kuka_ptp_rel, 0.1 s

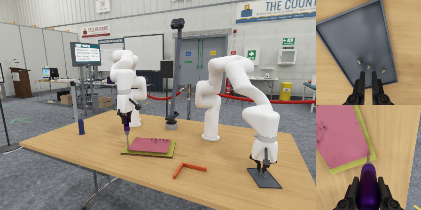R joints 22 11 8 106 0 64 -56, 514 -72 216, -1 2 -100, 100 -8 -1, 31. L joints -18 23 -22 122 8 42 -42, 419 643 43, -10 -1 -99, 6 -100 1, 11. Camera 1371 569 547, -87 -44 -23, -45 89 -1

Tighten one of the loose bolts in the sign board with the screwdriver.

R: GRIP(0.2)
